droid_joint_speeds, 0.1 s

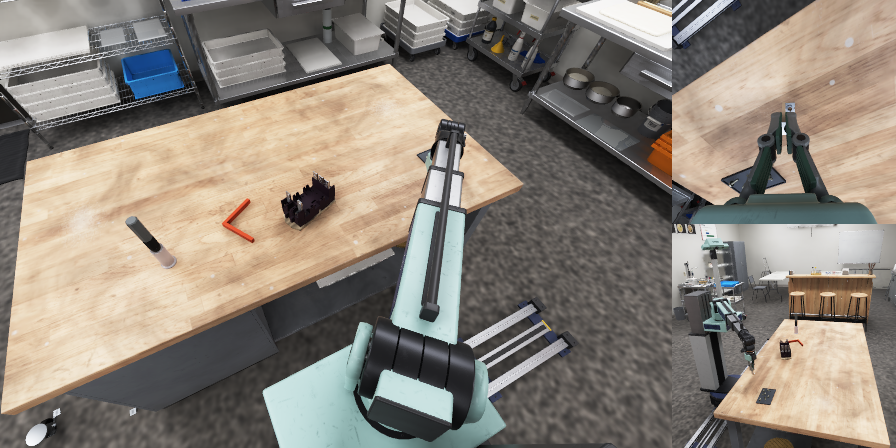R joints 45 81 116 118 0 -81 -19, 537 -484 79, 0 0 -100, 43 90 0, 4. Torso joints 680. Base. Camera 20 138 899, 52 -25 -82, -44 -90 0

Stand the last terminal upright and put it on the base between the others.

[-0.29, 0.14, -0.054, -0.055, -0.01, -0.14, -0.05, 1.00, 0.000, 0.000, 0.000, 0.00]
